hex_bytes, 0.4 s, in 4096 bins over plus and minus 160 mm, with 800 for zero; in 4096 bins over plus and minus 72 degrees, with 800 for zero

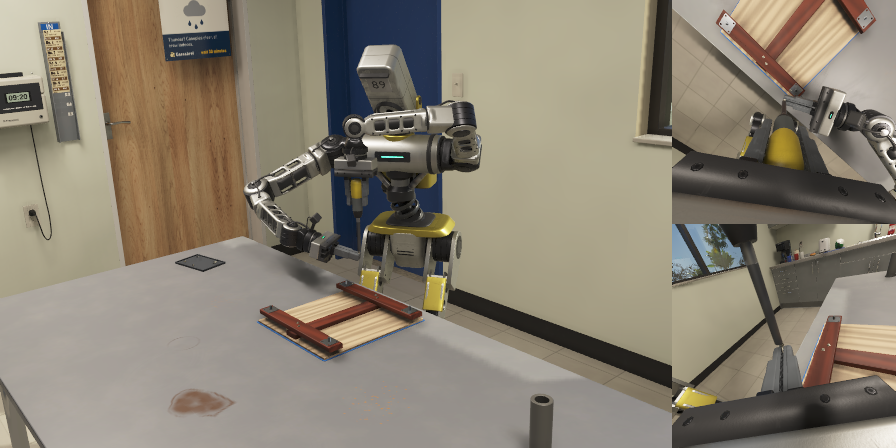R 24 655 1871, 90 23 -37, -38 0 -92, 2. L 35 493 1869, 0 100 0, -93 0 38, 34. Base. Camera 1529, -1 29 96, 100 5 0

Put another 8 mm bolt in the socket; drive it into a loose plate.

800800800800800800FFF8147F7841800800800FFE800800800
